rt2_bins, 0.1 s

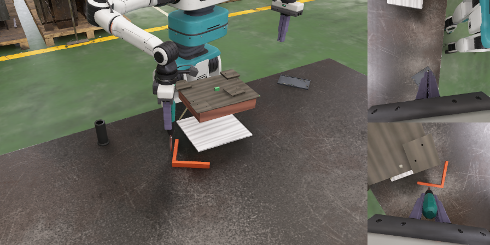R 411 -504 140, 0 0 -100, 69 -72 0, 27. L 371 201 241, 0 1 -100, -100 3 0, 2. Base. Camera 1111 -1067 802, -60 54 -59, 67 74 0

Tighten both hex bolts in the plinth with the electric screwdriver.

0 127 127 142 128 128 128 222 128 111 127 128 128 124 255 128 128 128
